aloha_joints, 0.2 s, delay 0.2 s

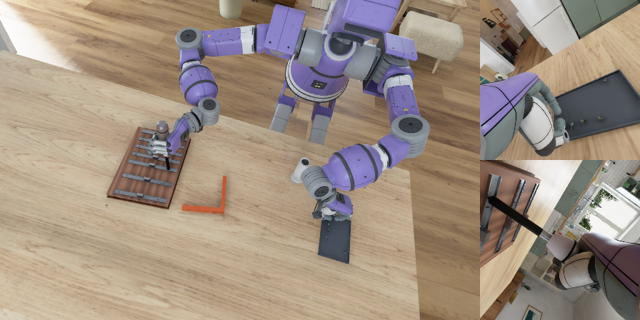R joints 75 76 -53 116 -12 -70 5, 575 -486 159, 34 -94 -7, 94 34 -4, 0, tips 35 64 102, 20 37 68, 5 36 68, -9 33 62. L joints 129 12 -113 72 89 -108 161, 559 133 26, -2 5 -100, 25 -97 -5, 1, tips 17 -35 106, 18 -58 108, 7 -43 74, -10 -40 66. Torso joints 288. Base. Camera 1077 -156 902, -59 -5 -81, -26 96 13
[2.252, 0.207, -1.973, 1.248, 1.548, -1.893, 2.814, 0.01, 0.017, -0.035, 0.106, 0.018, -0.058, 0.108, 0.007, -0.043, 0.074, -0.010, -0.040, 0.066, 1.310, 1.319, -0.925, 2.016, -0.213, -1.217, 0.089, 0.00, 0.035, 0.064, 0.102, 0.020, 0.037, 0.068, 0.005, 0.036, 0.068, -0.009, 0.033, 0.062, 0.288, 0.000, 0.000, 0.000]

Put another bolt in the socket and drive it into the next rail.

[2.252, 0.206, -1.973, 1.246, 1.548, -1.893, 2.813, 0.01, 0.018, -0.035, 0.106, 0.019, -0.058, 0.107, 0.007, -0.043, 0.074, -0.010, -0.041, 0.065, 1.301, 1.318, -0.930, 2.009, -0.223, -1.211, 0.096, 0.00, 0.035, 0.066, 0.101, 0.021, 0.046, 0.056, 0.005, 0.043, 0.059, -0.009, 0.042, 0.054, 0.288, 0.000, 0.000, 0.000]
